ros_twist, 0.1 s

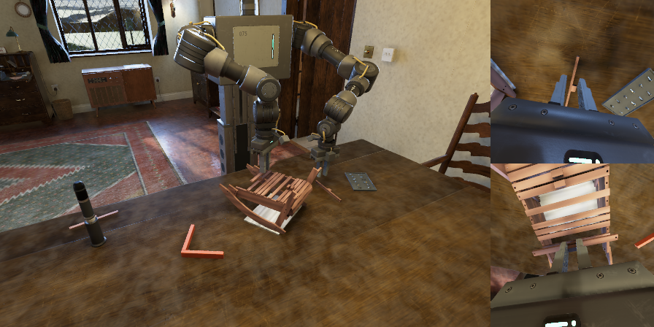R 517 -152 180, 0 0 -100, 54 -84 0, 17. L 482 141 67, -1 -2 -100, 3 100 -2, 22. Base. Camera 1287 -552 657, -81 34 -47, 40 92 -2

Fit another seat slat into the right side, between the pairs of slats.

right_twist: {linear: {x: 0.002, y: -0.002, z: -0.059}, angular: {x: 0.00, y: 0.00, z: 0.00}}
right_gripper: {position: 0.000}
left_twist: {linear: {x: 0.000, y: 0.006, z: -0.080}, angular: {x: 0.00, y: 0.00, z: 0.00}}
left_gripper: {position: 0.022}
cmd_vel: {linear: {x: 0.000, y: 0.000}, angular: {z: 0.00}}
